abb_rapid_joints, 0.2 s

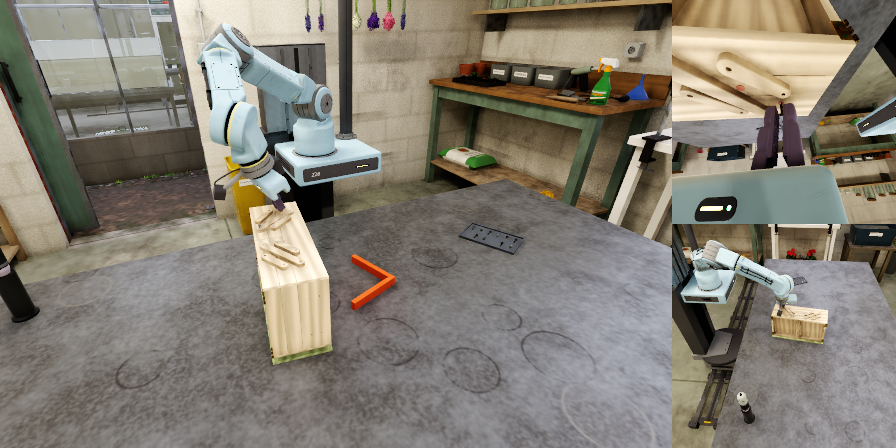R joints 58 61 49 73 -51 88 -138, 569 -283 192, -7 35 -93, -99 -17 2, 6. Torso joints 550. Base. Camera 1268 -449 521, -81 35 -48, 41 91 -2
MoveAbsJ [57.7,60.8,49.2,73.1,-51.2,87.9,-137.5], vmax, fine, tool0;
g_MoveTo 6.1;
Set_torso [550.2];
Set_base [0.0,0.0,0.0];

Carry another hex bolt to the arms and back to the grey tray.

MoveAbsJ [56.4,61.9,49.8,70.8,-55.0,92.5,-145.5], vmax, fine, tool0;
g_MoveTo 5.2;
